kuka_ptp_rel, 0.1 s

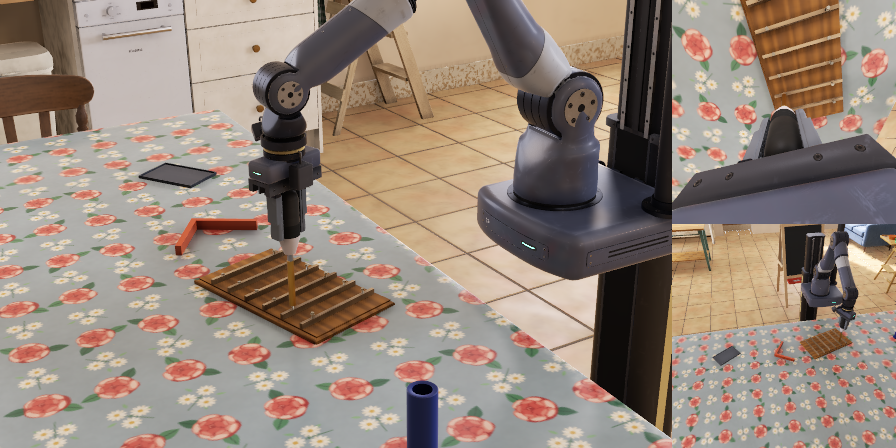R joints 2 43 78 0 59 68, 559 -21 160, 0 0 -100, -94 -34 0, 36. Torso joints 499. Base. Camera 1099 1287 773, -39 -83 -40, -90 44 -3

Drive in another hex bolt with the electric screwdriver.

GRIP(0.0)
